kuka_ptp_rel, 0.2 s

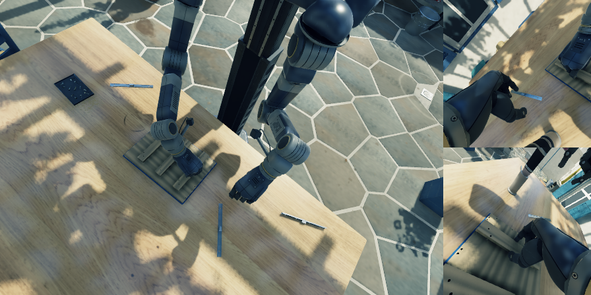R joints -15 25 -26 63 45 -65 -66, 407 117 31, 2 3 -100, -7 100 3, 15, tips 16 25 124, 16 65 126, 7 45 62, -10 43 56, -22 42 51. L joints 37 5 -5 118 24 -94 -34, 399 310 193, 0 0 -100, -99 17 0, 29, tips 15 -17 124, 15 -77 126, 6 -44 74, -10 -41 66, -21 -39 60. Torso joints 659. Base. Camera 661 291 907, -42 -15 -89, -63 76 17

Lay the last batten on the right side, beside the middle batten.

R: PTP_REL {A1 0.10, A2 -0.39, A3 -0.14, A4 -0.18, A5 0.26, A6 0.70, A7 -1.73}
R: GRIP(0.0)
L: GRIP(28.7)
